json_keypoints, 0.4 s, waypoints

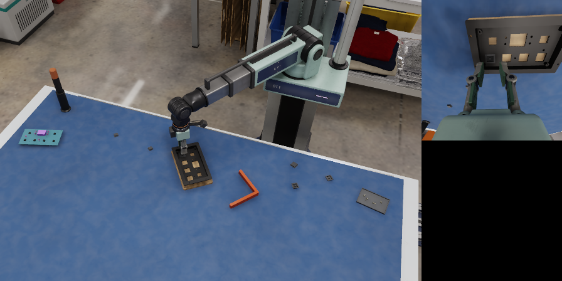R 558 -367 73, -3 0 -100, 81 59 -2, 31. Base. Camera 1597 92 1390, -63 -20 -75, -32 95 1
{"arm": {"points": [561.4, -366.7, 192.9, 537.4, -381.8, 73.6, 578.6, -351.4, 72.4]}, "base": [0.0, 0.0, 0.000]}

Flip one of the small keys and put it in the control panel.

{"arm": {"points": [557.9, -368.5, 196.4, 536.2, -382.5, 76.5, 577.5, -352.1, 76.4]}}
